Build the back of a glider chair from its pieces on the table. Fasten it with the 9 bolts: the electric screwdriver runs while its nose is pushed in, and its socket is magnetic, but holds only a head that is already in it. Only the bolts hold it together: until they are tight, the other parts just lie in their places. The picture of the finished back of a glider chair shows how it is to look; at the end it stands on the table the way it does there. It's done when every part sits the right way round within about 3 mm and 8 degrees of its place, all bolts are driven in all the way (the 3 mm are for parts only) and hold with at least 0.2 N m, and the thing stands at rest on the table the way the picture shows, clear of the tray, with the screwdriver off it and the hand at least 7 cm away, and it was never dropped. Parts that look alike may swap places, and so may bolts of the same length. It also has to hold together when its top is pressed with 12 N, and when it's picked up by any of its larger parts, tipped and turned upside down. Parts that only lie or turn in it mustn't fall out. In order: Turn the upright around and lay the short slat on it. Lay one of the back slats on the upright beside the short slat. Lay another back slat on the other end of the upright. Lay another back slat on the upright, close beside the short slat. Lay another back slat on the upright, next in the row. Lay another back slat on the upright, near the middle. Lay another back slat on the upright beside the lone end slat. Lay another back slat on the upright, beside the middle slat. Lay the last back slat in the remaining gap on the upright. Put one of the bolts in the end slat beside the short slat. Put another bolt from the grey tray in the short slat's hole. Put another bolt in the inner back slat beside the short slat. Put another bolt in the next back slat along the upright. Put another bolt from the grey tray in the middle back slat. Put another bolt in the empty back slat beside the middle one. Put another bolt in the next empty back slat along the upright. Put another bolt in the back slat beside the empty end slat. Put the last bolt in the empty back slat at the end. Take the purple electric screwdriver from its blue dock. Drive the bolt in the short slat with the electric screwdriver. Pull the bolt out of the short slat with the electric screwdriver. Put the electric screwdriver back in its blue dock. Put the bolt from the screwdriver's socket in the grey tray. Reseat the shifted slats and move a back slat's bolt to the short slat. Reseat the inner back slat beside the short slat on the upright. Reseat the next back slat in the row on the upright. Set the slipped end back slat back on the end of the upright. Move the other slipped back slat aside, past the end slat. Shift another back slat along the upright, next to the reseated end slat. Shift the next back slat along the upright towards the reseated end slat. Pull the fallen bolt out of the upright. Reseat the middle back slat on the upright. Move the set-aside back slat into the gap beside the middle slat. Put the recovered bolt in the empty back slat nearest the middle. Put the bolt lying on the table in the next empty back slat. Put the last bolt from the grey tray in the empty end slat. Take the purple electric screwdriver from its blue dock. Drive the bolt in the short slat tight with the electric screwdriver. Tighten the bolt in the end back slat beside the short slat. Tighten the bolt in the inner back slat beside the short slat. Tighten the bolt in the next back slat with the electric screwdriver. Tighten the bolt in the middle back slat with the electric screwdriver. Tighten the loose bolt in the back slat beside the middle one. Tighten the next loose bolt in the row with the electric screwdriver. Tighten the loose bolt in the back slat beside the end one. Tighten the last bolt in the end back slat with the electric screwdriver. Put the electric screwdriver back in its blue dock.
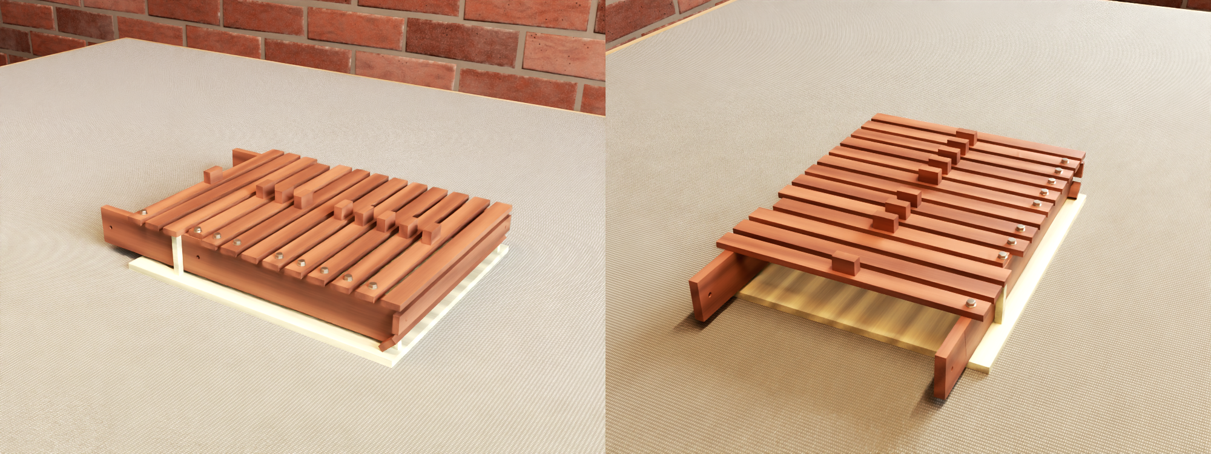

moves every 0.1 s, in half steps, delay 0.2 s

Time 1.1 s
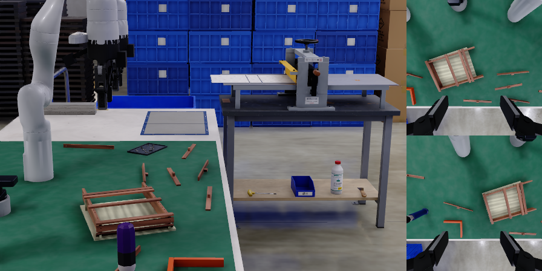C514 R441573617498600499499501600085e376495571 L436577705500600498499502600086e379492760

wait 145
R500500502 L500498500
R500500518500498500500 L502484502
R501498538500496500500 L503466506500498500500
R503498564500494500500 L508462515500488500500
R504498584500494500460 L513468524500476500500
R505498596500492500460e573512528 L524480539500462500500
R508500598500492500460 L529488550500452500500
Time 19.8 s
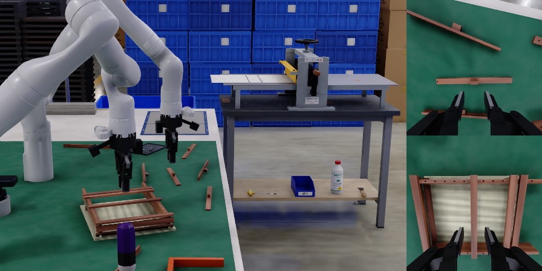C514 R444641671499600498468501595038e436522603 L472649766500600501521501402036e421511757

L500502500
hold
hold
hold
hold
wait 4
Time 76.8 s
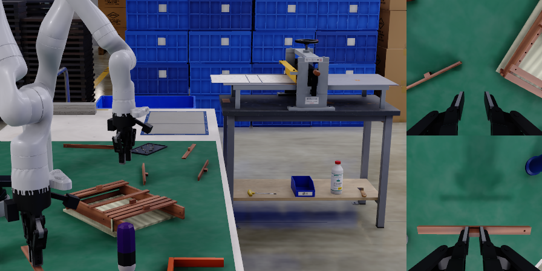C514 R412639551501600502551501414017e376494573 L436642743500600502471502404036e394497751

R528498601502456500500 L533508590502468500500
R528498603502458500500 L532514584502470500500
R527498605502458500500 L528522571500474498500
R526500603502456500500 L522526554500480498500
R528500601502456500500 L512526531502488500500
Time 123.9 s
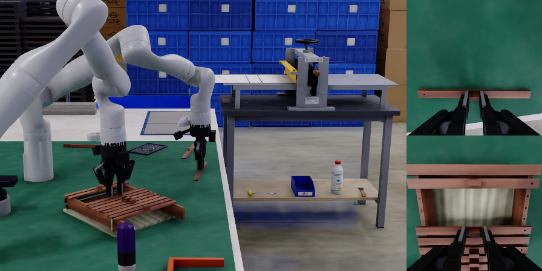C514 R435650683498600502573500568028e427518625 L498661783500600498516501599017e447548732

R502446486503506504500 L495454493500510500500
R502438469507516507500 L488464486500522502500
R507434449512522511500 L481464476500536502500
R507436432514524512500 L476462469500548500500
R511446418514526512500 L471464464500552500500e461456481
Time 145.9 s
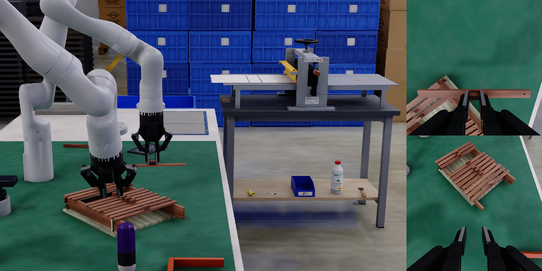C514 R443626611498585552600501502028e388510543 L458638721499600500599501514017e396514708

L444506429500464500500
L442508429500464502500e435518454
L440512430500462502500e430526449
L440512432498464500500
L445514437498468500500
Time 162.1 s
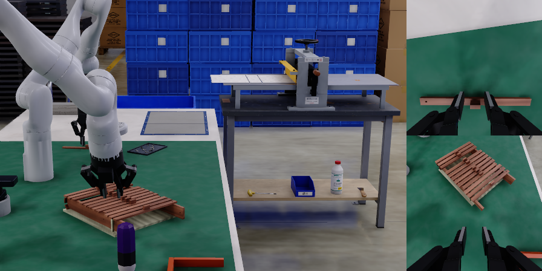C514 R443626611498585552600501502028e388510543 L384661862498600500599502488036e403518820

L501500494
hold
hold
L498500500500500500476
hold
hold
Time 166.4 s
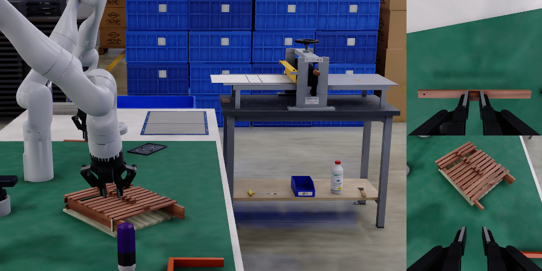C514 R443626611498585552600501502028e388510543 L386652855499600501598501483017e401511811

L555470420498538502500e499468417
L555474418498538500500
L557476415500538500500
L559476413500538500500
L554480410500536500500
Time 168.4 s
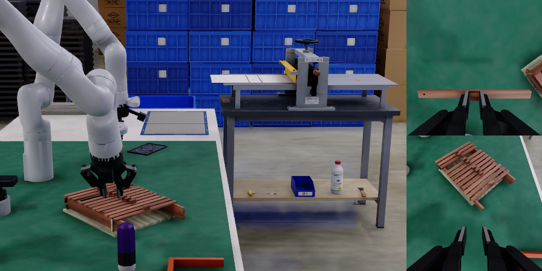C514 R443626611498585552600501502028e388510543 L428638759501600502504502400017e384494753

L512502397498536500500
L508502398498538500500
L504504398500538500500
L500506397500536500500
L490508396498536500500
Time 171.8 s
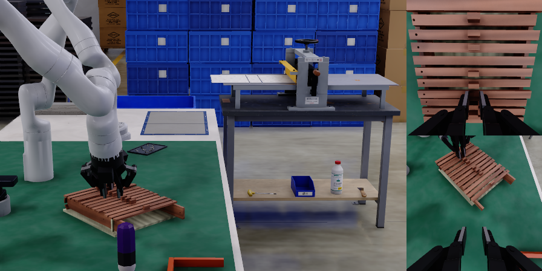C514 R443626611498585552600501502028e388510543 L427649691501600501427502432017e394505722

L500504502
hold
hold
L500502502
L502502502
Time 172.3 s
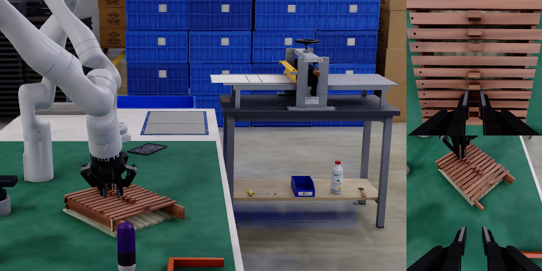C514 R443626611498585552600501502028e388510543 L427650691501600501427502431017e395506721

hold
hold
hold
L500502500
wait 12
L500502500500500500514
L500502500500500500511
hold
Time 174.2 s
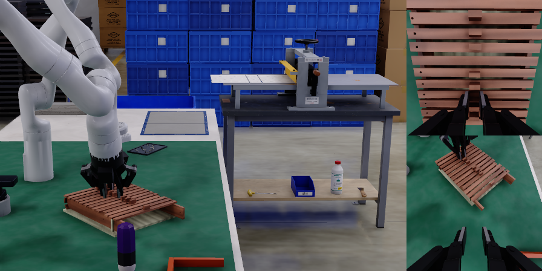C514 R443626611498585552600501502028e388510543 L427650691501600501427502431017e395506721

hold
hold
L501486504
L501466510
L505458534500490500500
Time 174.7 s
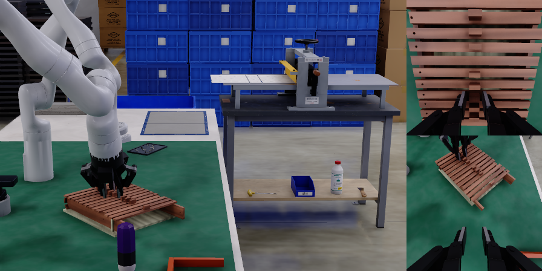C514 R443626611498585552600501502028e388510543 L427650691501600501427502431028e395506721

L505464564500480500500
L504476590500472500500
L506484598500470500483
L505494606500468502500
L505498606500468500500
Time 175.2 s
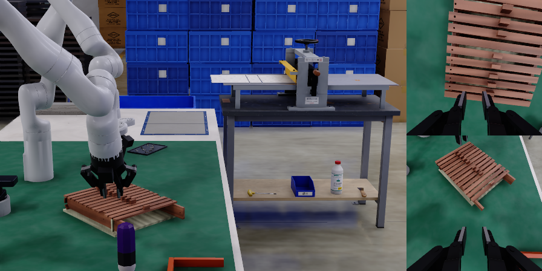C514 R443626611498585552600501502028e388510542 L428641707502600501439502421028e390500732

L505502608500468500500
L505504606500468500500
L503504607502468500500
L503500607502468500500
L502500605500468500500
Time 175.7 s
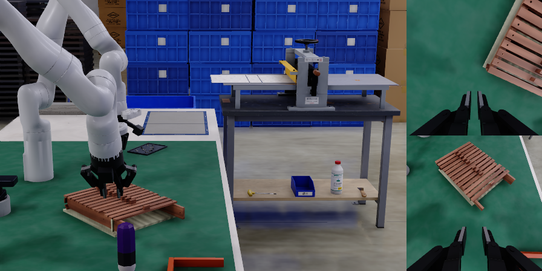C514 R443626611498585552600501502028e388510542 L430642735501600501465501406011e389496745

L502502605500468500500
L503502607502468500500
L503498611502468500500e514502526
L503498611500468500500
L505498608500468502500
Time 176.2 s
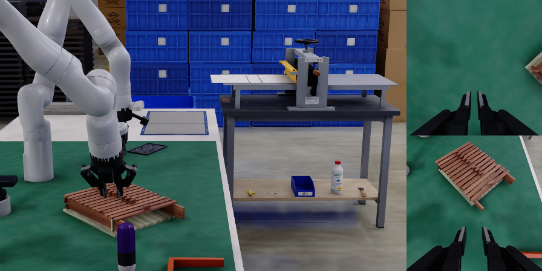C514 R443626611498585552600501502028e388510542 L430642764501600501494502400011e390495755

L505498606502468502500
L509498606502468500500
L506502604500468500500
L509502606500468500500
L507504606502468500500
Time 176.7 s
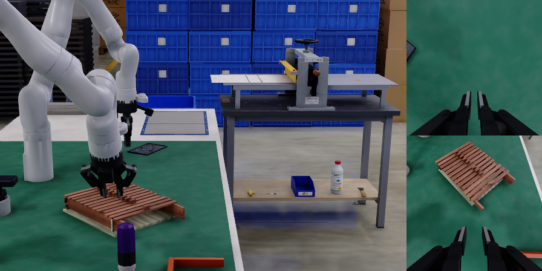C514 R443626611498585552600501502028e388510543 L432641790500600501521501402011e396497764

L507504606502468500500
L504506604500468500500
L505508606500468500500
L504510604500468500500
L506512600500470500500e541534551
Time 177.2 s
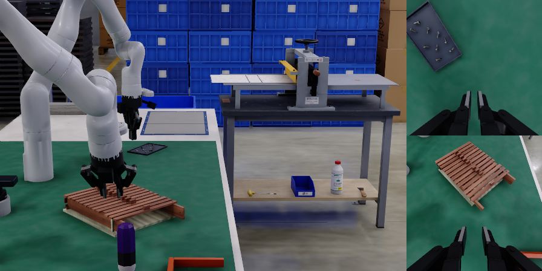C514 R443626611498585552600501502028e388510543 L434642818499600502549502413011e406502777

L504516586502474500500
L504520570502478498500
L502522546500484498500
L502522526500492500500
L503518508
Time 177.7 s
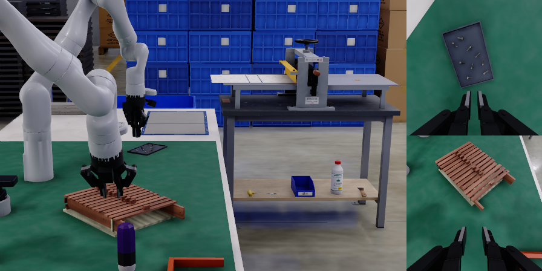C514 R443626611498585552600501502028e388510543 L435646844499600501571502430011e415511791

L500510502
L500504500
hold
hold
hold
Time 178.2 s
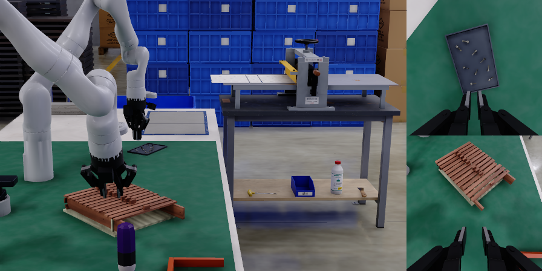C514 R443626611498585552600501502028e388510543 L435650846499600501572502431011e418514794

hold
hold
L500500500500498500500
hold
hold
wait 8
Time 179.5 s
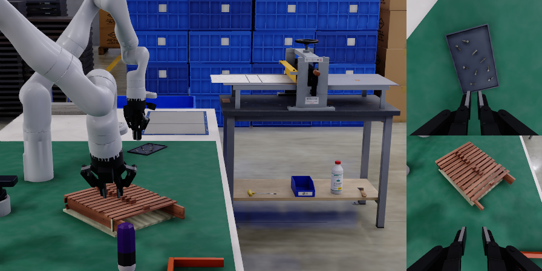C514 R443626611498585552600501502028e388510543 L435650846499600501573502432011e418514794

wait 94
L500500500500502500500
L507500507500510500500
L514500516500520500500
L522502525500534500500
L528502530500544500500
L533502534500550500500
L535504532500550500500
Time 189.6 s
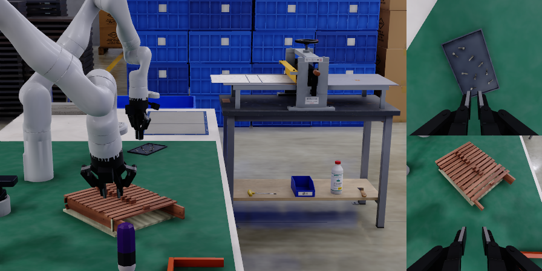C514 R443626611498585552600501502028e388510543 L438650849499600502562502422011e418515797

L530512530500550498500
L528518530500550498500
L521524523500544500500
L518522516500534500500
L510516511500522500500
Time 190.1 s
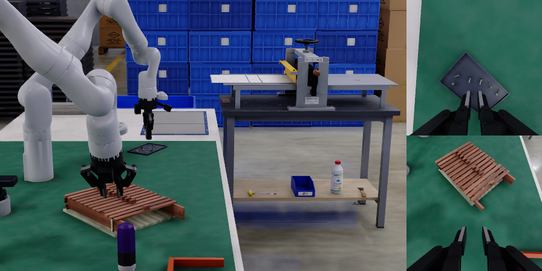C514 R443626611498585552600501502028e388510543 L446652858500600502520502402011e419520806

L505508507500512498500
hold
hold
hold
hold
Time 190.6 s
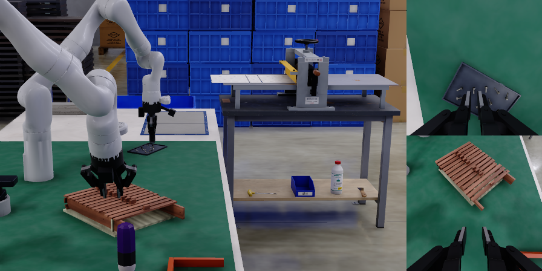C514 R443626611498585552600501502028e388510543 L449656860500600502501502400011e420523810

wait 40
L502502500
L506510499
L510520501
L510524501
L508520503
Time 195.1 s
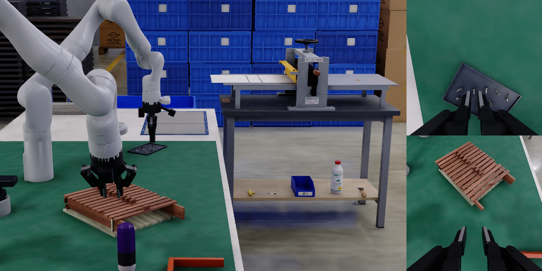C514 R443626611498585552600501502028e388510543 L449657860501600502501502400011e420524811

L506516501
L502512502
L500508500502498500500e509506495
L500506500
L502502500500500500500
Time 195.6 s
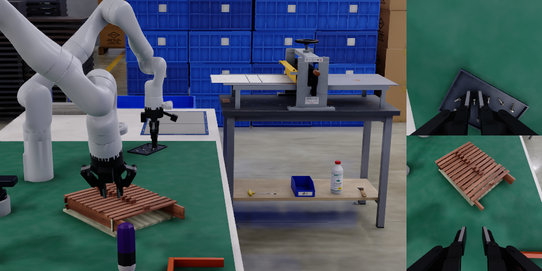C514 R443626611498585552600501502028e388510543 L451661860500600502501502400011e422527812

L500502500
L500502500500500500489
hold
hold
hold
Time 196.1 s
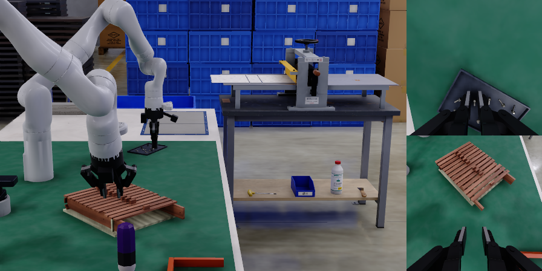C514 R443626611498585552600501502028e388510543 L451662860500600502502502400011e423527812

L500496500
L500486500
L500476500
L500474500
L500482500
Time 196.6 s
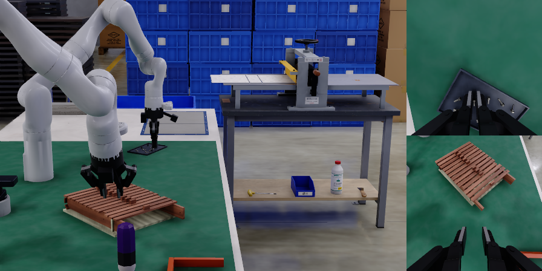C514 R443626611498585552600501502028e388510543 L451661860500600502502502400006e423527811

L500488500
L500492500
hold
hold
hold
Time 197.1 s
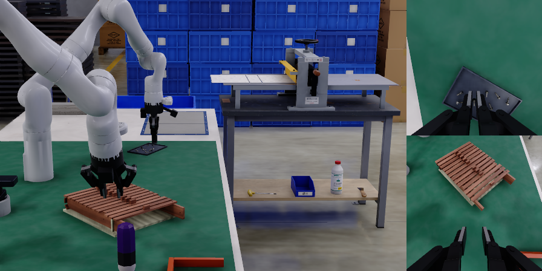C514 R443626611498585552600501502028e388510543 L451657860500600502502502400006e421524810

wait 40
L500498500
L500484498
L501464494498502500500
L511460466494510499500
L522474428487520496500
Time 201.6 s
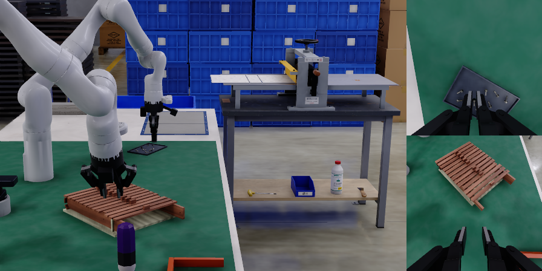C514 R443626611498585552600501502028e388510543 L451655860500600502502502400006e421524809

L526486399483528496500
L526486393481528495500
L523486390481528493500
L523488388481528493500
L523488386479528493500e494488483
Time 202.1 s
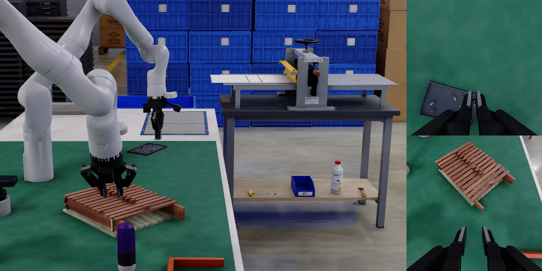C514 R443626612498585552600501502028e388510543 L456648839503599489481490402006e417517804

L521488386479528493500
L519486388481526493500
L517484389481526493500
L515484389479526491500
L511486389479526491500
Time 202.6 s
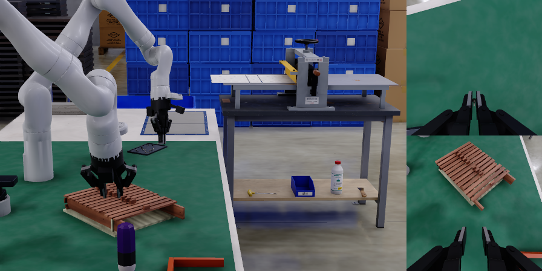C514 R443626611498585552600501502028e388510543 L461645811505596473458477412006e414514800

L511484389480526489500
L510484385478526489500
L513486387478526489500
L511488391478524489500
L509490390476524487500
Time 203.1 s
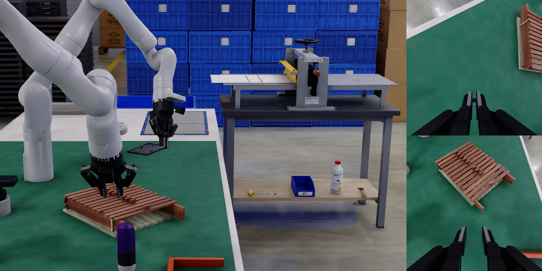C514 R443626611498585552600501502028e388510543 L465640778504588453434467433006e413512798

L509492390476524487500e521518505
L509494390476524485500
L509496390476524485500
L509498390474524485500
L511498389471522484500
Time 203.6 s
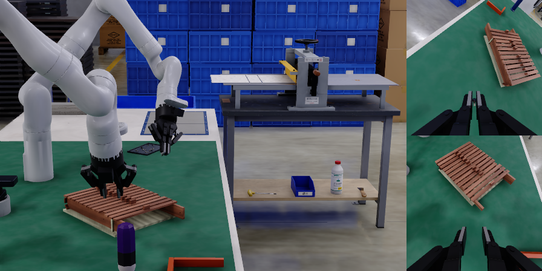C514 R443626611498585552600501502028e388510543 L468638751501577437418464455006e418516799

L513498389471522482500
L517500387471522482500
L517502387469522480500e560574512
L517508389467520478500
L517512393464518477500
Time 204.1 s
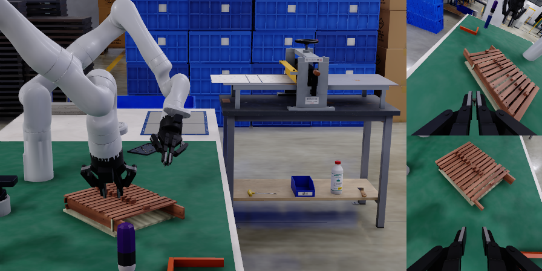C514 R443626611498585552600501502028e388510543 L471638721495560420406470483006e430529803

L518516395462518477500
L520520400462516477500
L521526404463512479500
L515526417469508482500e548618481
L511524436478504487500
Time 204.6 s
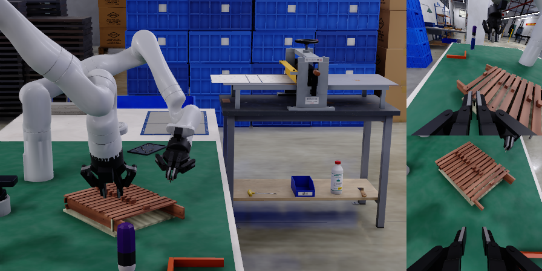C514 R443626611498585552600501502028e388510543 L476642690488530405401492510006e448558805

L506518457487502494500
L500516472
L498510484500500498500
L499506492
L497504496
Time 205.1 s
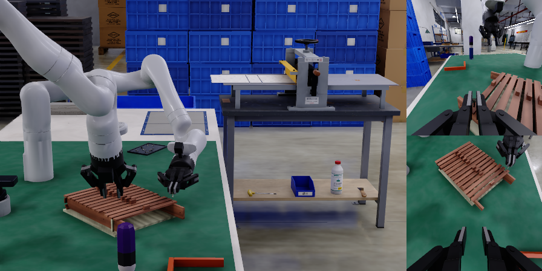C514 R443626611498585552600501502028e388510543 L478647676486517402401501514006e456579800

hold
hold
hold
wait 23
L502504498
L502510498
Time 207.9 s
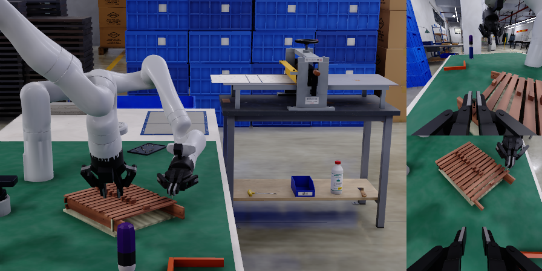C514 R443626611498585552600501502028e388510543 L477647675486518403401502514006e456579800

L500510498
L500508500
hold
L502502500
L502500500
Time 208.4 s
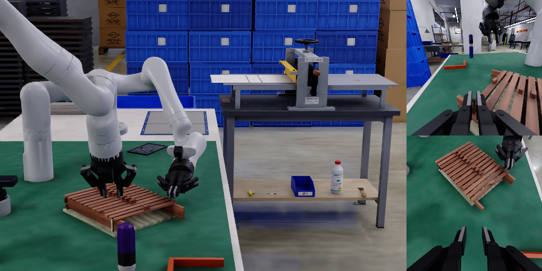C514 R443626611498585552600501502028e388510543 L478649675486518403401502514006e457581799

hold
L498500502
hold
L498500500
L498500498
L497500496
hold
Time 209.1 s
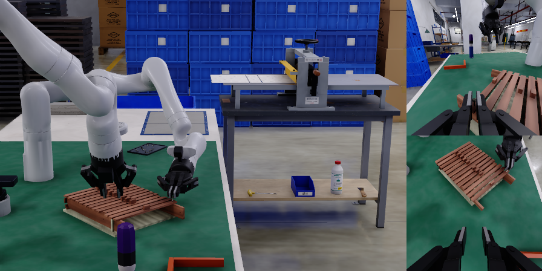C514 R443626611498585552600501502028e388510543 L478649675486518403401502514006e457581799

L502500498
L504500499
hold
hold
hold
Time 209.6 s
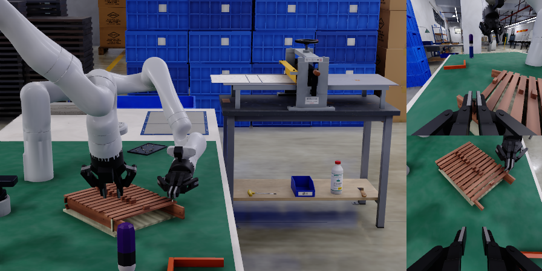C514 R443626611498585552600501502028e388510543 L478649675486518403401502514006e457581799

L498504502
L498506502
L499508504
L498508502
L500504500
hold
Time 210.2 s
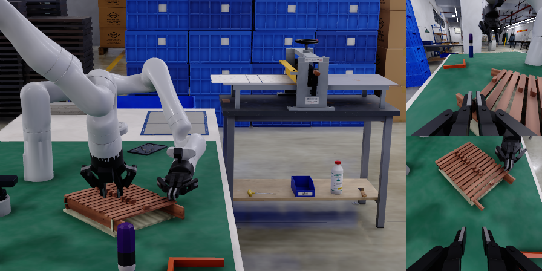C514 R443626611498585552600501502028e388510543 L477650675486518403401502514006e457582799

hold
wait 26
L500500500500500500515
L500500500500500500504
hold
hold
